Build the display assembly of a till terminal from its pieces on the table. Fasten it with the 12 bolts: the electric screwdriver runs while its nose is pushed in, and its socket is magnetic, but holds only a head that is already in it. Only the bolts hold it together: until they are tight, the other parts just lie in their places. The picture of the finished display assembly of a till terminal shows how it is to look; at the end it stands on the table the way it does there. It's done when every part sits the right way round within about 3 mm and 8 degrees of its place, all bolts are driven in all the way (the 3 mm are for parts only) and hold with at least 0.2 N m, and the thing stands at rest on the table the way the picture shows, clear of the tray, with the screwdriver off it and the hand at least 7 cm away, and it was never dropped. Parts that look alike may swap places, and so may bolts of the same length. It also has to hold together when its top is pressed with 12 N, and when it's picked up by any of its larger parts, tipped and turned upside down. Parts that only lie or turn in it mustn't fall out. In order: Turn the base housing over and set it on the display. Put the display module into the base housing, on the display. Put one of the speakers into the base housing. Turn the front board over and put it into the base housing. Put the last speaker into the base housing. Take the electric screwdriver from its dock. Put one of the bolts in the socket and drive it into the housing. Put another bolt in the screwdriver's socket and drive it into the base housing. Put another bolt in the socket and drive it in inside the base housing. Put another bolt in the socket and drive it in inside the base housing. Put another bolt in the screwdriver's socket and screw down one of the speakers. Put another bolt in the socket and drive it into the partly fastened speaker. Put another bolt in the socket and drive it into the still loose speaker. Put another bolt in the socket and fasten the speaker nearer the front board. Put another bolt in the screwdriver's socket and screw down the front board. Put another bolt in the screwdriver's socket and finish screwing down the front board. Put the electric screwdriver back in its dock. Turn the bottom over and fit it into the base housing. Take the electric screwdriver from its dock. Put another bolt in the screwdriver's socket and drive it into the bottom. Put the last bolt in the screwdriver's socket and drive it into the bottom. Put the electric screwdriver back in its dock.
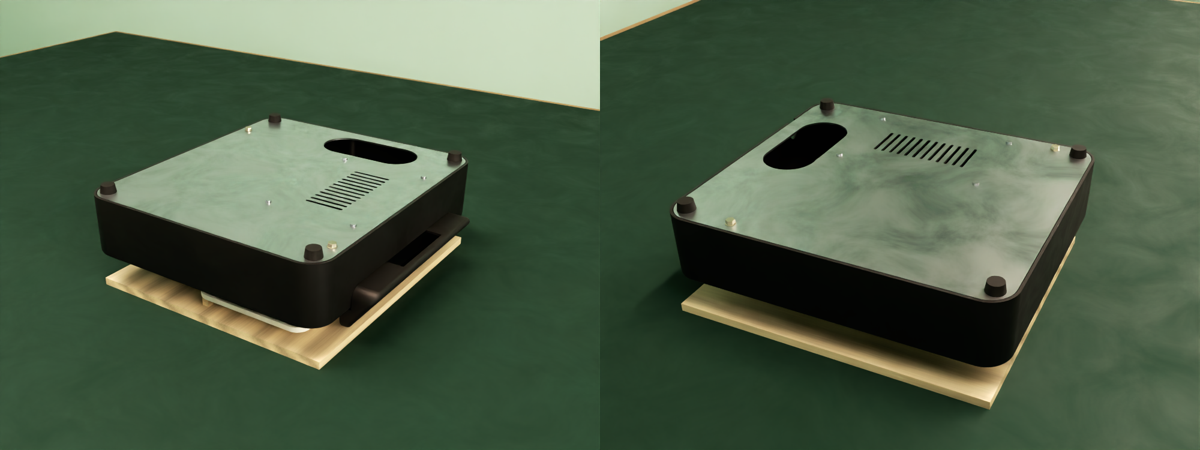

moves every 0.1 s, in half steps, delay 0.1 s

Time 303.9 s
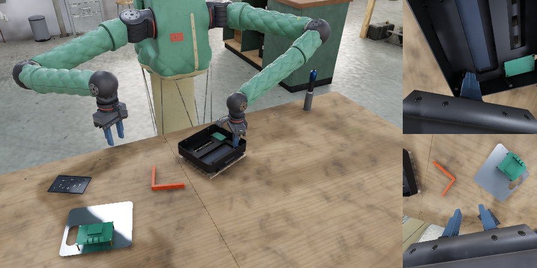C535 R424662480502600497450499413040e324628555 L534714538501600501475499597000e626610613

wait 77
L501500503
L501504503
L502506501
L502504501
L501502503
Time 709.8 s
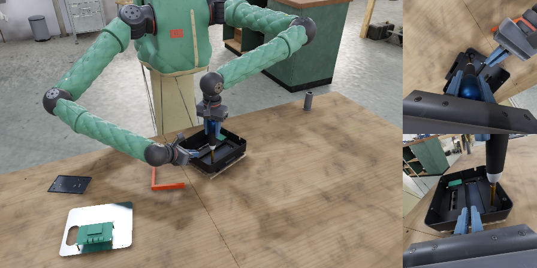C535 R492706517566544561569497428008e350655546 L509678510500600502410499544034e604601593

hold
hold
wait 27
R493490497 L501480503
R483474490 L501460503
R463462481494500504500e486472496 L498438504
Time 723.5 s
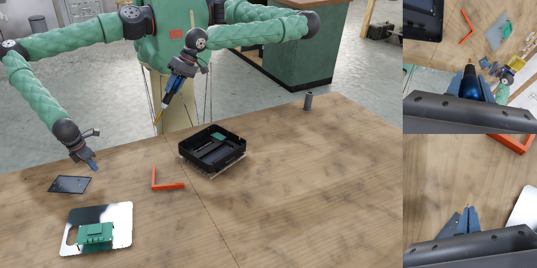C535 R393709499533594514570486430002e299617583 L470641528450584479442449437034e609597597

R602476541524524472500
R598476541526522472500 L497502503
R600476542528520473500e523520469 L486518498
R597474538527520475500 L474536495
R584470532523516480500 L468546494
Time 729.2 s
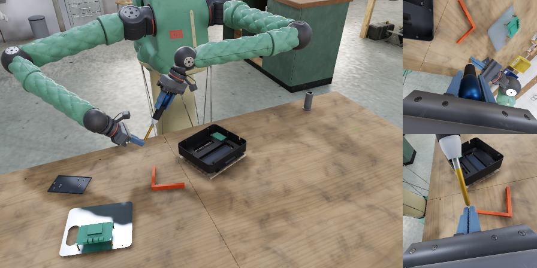C535 R438692517568568527541496409002e304621576 L459657525450584479441449437034e600605590

R501494503
hold
R504496502
hold
R505496504 L500498504
R502494505 L500498504496508498500
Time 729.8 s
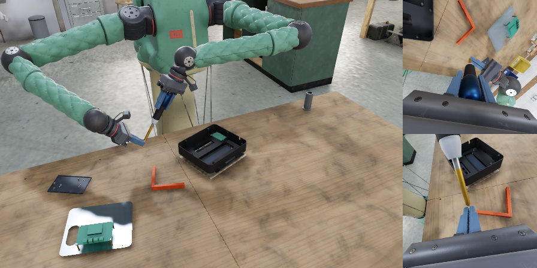C535 R438692517568568527541496409002e305621576 L459657525450584479441449437034e600605591

L500498504489522495500
R501492503500500500500 L501498503479534493500
L501498503472546489500
L499498502471552487500
L498498504469554486500
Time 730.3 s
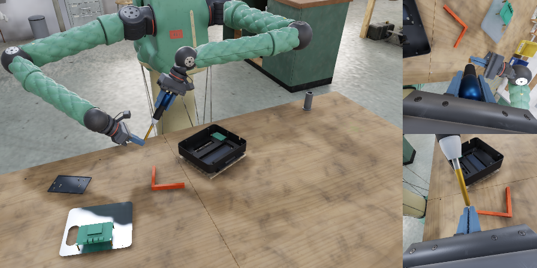C535 R438692517568568527541496409002e305621576 L459657525449584480423445467034e600606591

L498500504469552486500
L500500504468554488500e490502493
Re510508489 L501498503469554486500
L501496503471550487500
L501500503476544489500
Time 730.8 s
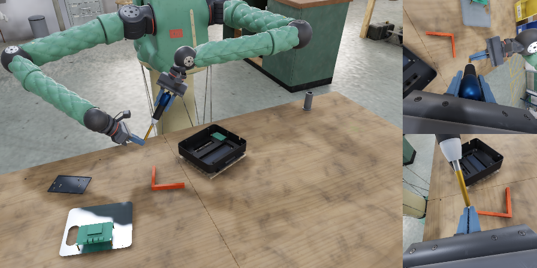C535 R438692518568568527541496409001e305622576 L458657525451585480415457530034e600605590

L502494501482534492500e492498494
Re509506491 L501498503487522494500
hold
L500500504
L501494503500500500500
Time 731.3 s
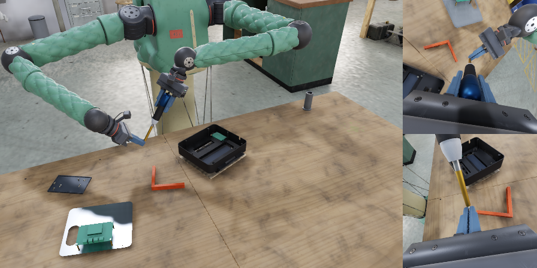C535 R438692517568568527541496409002e305621576 L458657524451585481420465549034e600605590

hold
hold
hold
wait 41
R501496503500500500514
R501496503500500500507
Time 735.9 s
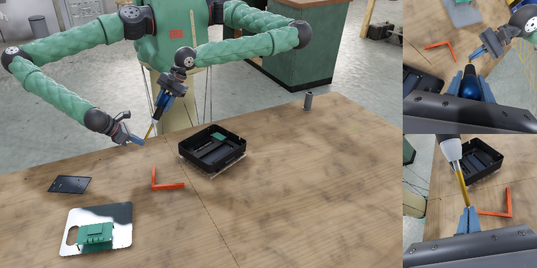C535 R438692517568568527541496409010e305621576 L458657524451585481420465548034e600605591

L501494503
L510482502
L524470505501500498500
L548470496505500489500
L572478478507500479500
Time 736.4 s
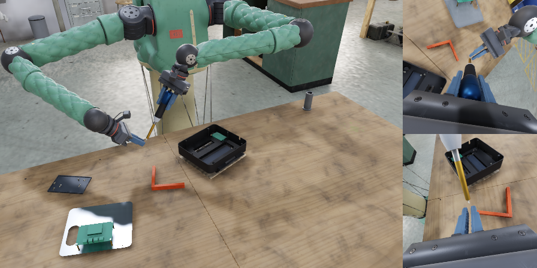C535 R438692517568568527541496409007e305621576 L462654524453586482419466548034e601603591

L584490466510500474500e494462499
L589496460513500471500
L593498457514500469500
L595498456513500466500
L589504460512500468500
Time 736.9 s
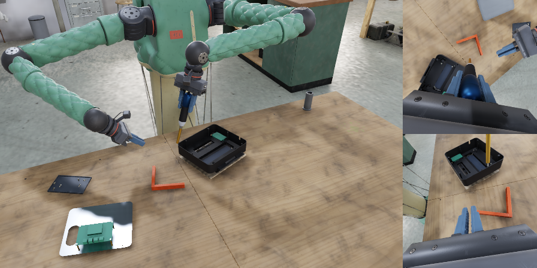C535 R438692517568568527541496409007e304622576 L485653514477597493413483545034e602592593

L586514461512500470500
L570532468509500476500
L544550481505500485500
L523564493502500492500
L510568498e482536483
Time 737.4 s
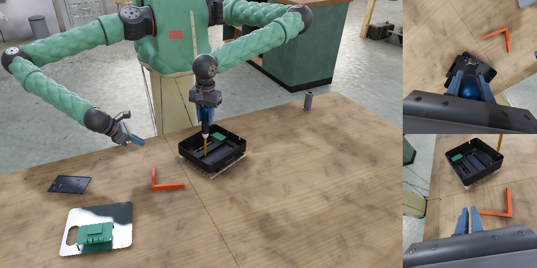C535 R438692517568568527541496409007e304622576 L503663505499600502410498545034e598589591

L504556502
R501496503 L500538504500500500500
L498522504
L501512503
L501504503
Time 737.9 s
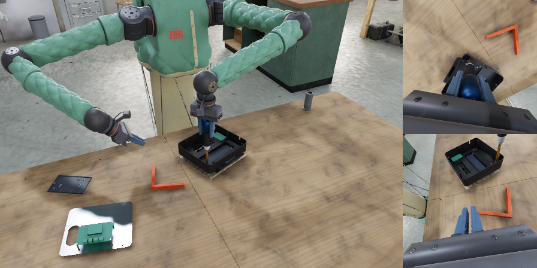C535 R438692517568568527541496409007e304622576 L504676505499600502410499544034e597596589

hold
hold
hold
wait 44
L501496503
L499500502
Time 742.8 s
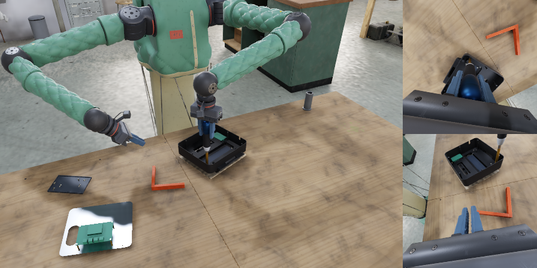C535 R438692517568568527541496409007e305622576 L503677505499600502410498544034e597596589

L497504501
L499504502
hold
hold
hold
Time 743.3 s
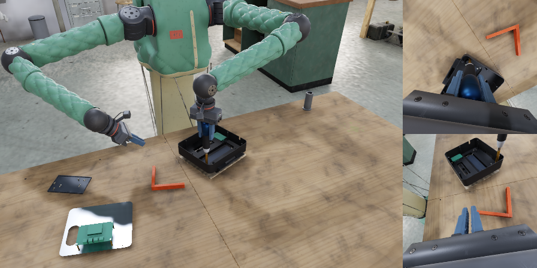C535 R438692517568568527541496409007e305622576 L503678504499600502410498544034e596597589

L501496503
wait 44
L501496503
L501498503
L501498503
L501498503
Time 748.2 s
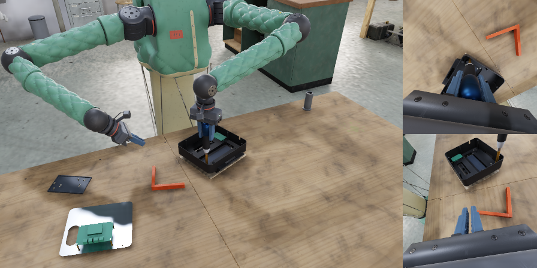C535 R438692517568568527541496409007e305622576 L503679504499600502410498544034e596597589

L501498503
hold
hold
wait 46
R512498503501498498500 L501500503
R530500501503494497500 L501504503
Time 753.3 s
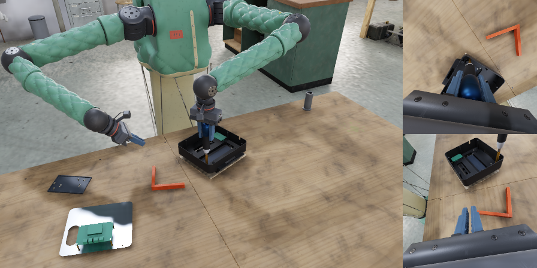C535 R438692517568568528541496409007e305622576 L503679504499600502410498544034e596598589

R551502499504488495500 L503508503
R573504499506484492500 L503508503
R589504497509482491500e573546428 L501508503
R592504496509482491500 L501506503501500498500
R594504497508482488500
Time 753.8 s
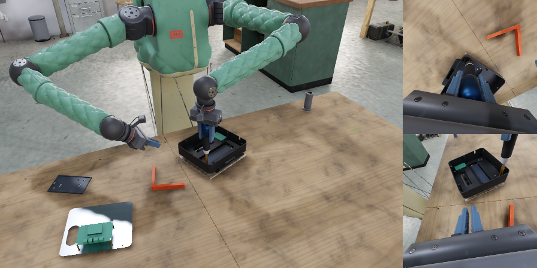C535 R459693516568560542554499416007e320632560 L503680504500600502410499545034e596598588

R593508499509482486500
R592506496509482486500
R594504497509484486500e594548444
R589510504508486488500 L501506503
R573524509504490491500
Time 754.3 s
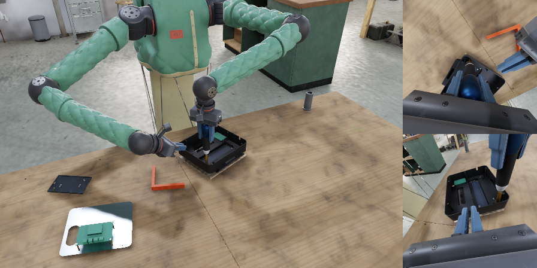C535 R484696515566547558567498426007e342645546 L503680504500600502410499544034e596598588

R551534513503494493500
R529532513
R512526512
R505516509
R503510503
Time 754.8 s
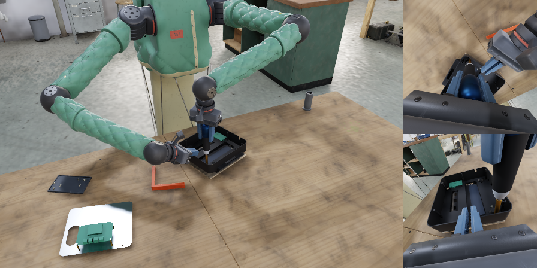C535 R492705517566544561569497427007e349652545 L503680504500600502410499544034e595598588

R502508501
R501506503 L503506503
hold
R499502502
hold
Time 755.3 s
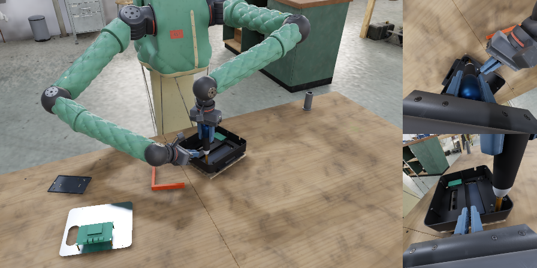C535 R492706517566544561569497427007e350652545 L503680504500600502410499544034e596598588

hold
hold
hold
L501506503
hold
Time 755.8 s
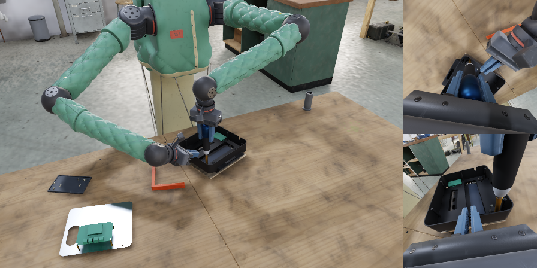C535 R492706517566544561569497427007e350652545 L503681504500600502410499544034e595598588

hold
hold
hold
hold
L503506503
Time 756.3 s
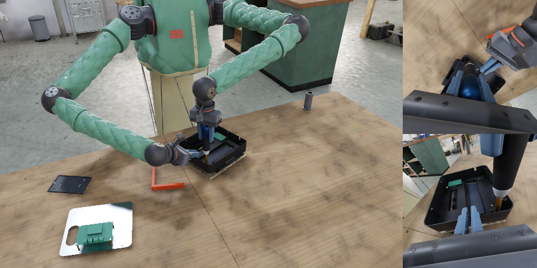C535 R492706517566544561569497427007e350652545 L503681504500600502410499544034e595598588

hold
hold
hold
hold
hold
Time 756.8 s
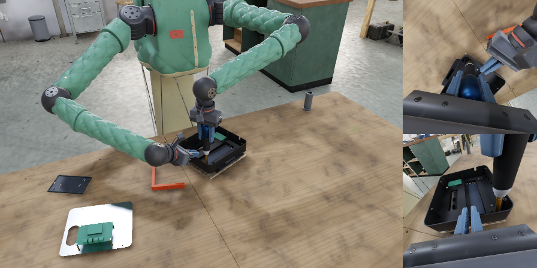C535 R492706517566544561569497427007e350652545 L503681504500600502410499544034e595598588

L501504503
hold
hold
hold
hold
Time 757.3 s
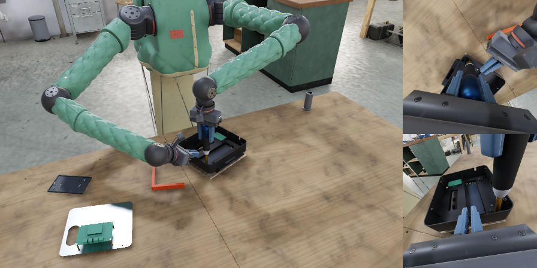C535 R492706517566544561569497427007e350652545 L503681504500600502410499544034e595598588

hold
hold
hold
hold
hold
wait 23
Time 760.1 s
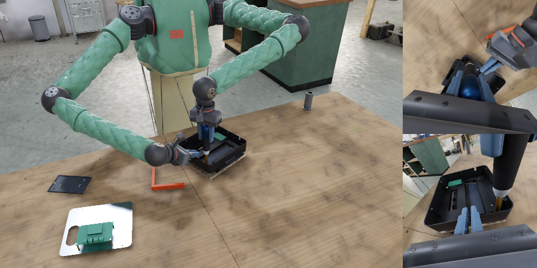C535 R492706517566544561569497427007e350652545 L503681504500600502410499544034e595598588

hold
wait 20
L501500503
L501496503
L503490503
L503488503
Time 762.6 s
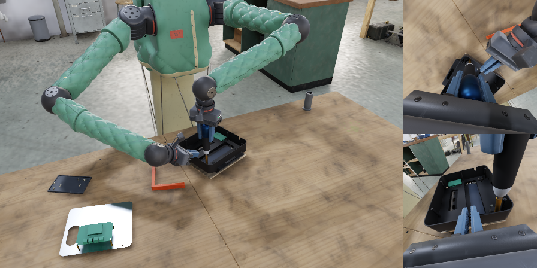C535 R492706517566544561569497427007e350652545 L503680504500600502410499544034e596598588

L503486503
L501482503
hold
hold
hold
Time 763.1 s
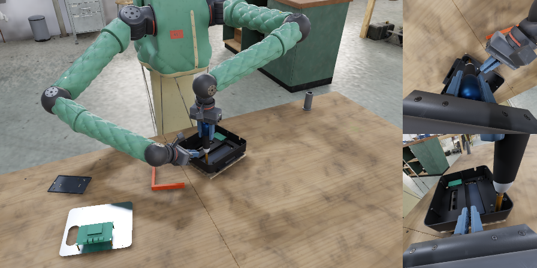C535 R492706517566544561569497427007e350652545 L503678504500600502410499544034e596597588

hold
L501494503
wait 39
R497498501 L501492503
R489484495 L501476503
R475468486497500503500 L501456503
R452460480489498504500e480468500 L499432506
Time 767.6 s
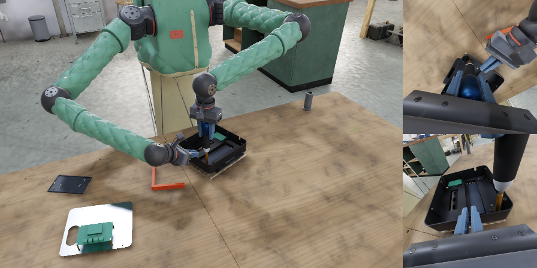C535 R490704516566544561569497427007e347650545 L503675504500600502410499544034e596595589

R429464478484496506500 L496418509499496502500
R411482479478494510500 L484418517497482507500
R402498479474492512500 L469426523496470514500
R401508481474490512500 L461442528495460520500
R401512481474490512500e459470521 L455462534496450522500
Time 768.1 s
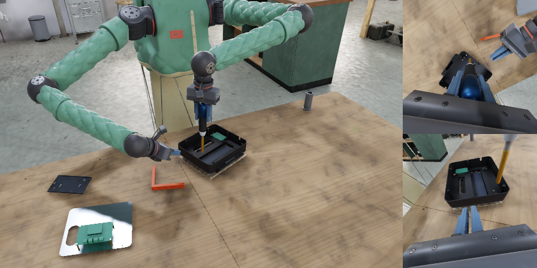C535 R471699510560558555572490431007e336641550 L499657507494600500406495533034e598587591

R399512480472490513500 L452472537499446526500e512508508
R399510480474490514500 L449470538501448527500
R398510482474488514500 L448468540503450528500
R401508481474488514500 L450470541503450528500
R401508481475488515500e471474524 L452472537506450529500
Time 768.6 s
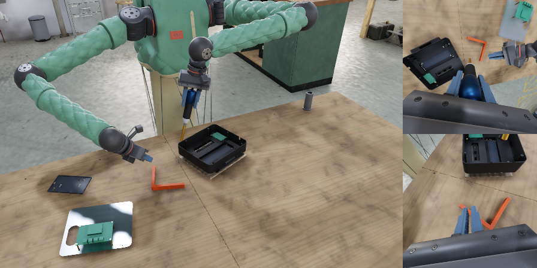C535 R440704504546578542581483444007e319630561 L485649518471595490407470481034e605587596

R397508479475488517500 L452470537508452530500
R399508480476488518500 L457474535509456528500
R397510481476486518500 L461476533510460527500
R399508480477486516500 L471480524508472521500
R397508479476488518500 L481484518506482516500
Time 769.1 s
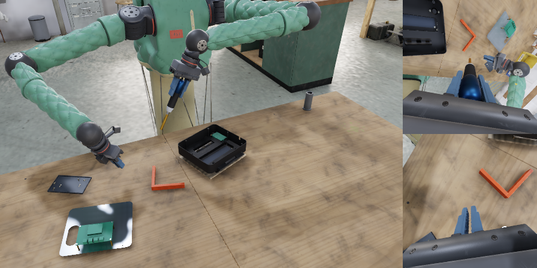C535 R411707497529592526589484458007e309623571 L472642527453586481433452443034e608588598

R397506481478488519500 L490488511505488509500
R398506482478486519500 L494492508502494505500
R396510478478486519500
R400514478480486519500
R419530485484488517500
